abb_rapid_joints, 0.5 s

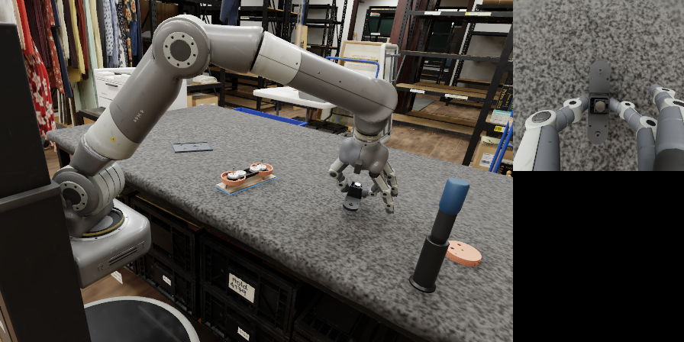R joints 60 31 12 77 -4 75 1, 542 -460 67, 38 11 -92, 20 -98 -3, 30, tips 0 -28 175, 30 95 176, 0 25 176, -30 95 176. Torso joints 464. Base. Camera -236 -680 427, 75 53 -40, 60 -80 7
MoveAbsJ [60.2,30.9,11.7,77.2,-4.4,75.1,0.8], vmax, fine, tool0;
g_MoveTo 30.0;
Set_thumb [0.0,-28.1,174.7];
Set_index [30.3,94.9,176.1];
Set_middle [0.0,25.2,176.3];
Set_ring [-30.3,94.9,176.4];
Set_torso [464.2];
Set_base [0.0,0.0,0.0];

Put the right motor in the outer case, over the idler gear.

MoveAbsJ [63.3,28.9,19.9,79.7,-11.8,86.4,-34.1], vmax, fine, tool0;
g_MoveTo 15.2;
Set_thumb [0.0,-3.5,165.6];
Set_index [30.3,95.3,176.0];
Set_middle [0.0,-11.8,159.9];
Set_ring [-30.3,94.8,176.6];
